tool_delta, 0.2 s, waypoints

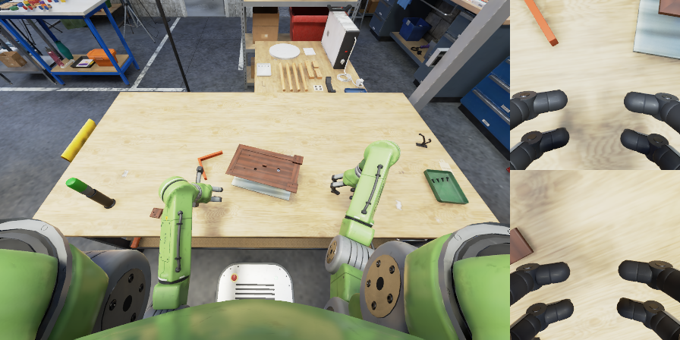R 360 655 317, -2 100 0, -93 -2 37, 38, tips 18 -27 131, 18 27 131, -18 26 131, -18 -27 131. L -190 660 322, 7 89 45, 99 0 -16, 44, tips 18 30 131, 18 -30 131, -18 -30 131, -18 31 131. Base. Camera 754, 0 84 55, 100 0 0

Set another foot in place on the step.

R500468515501499461500t500500500i500500500m500500500r500500500 L500500500500500500499t500500500i500500500m500500500r500500500 B500500500
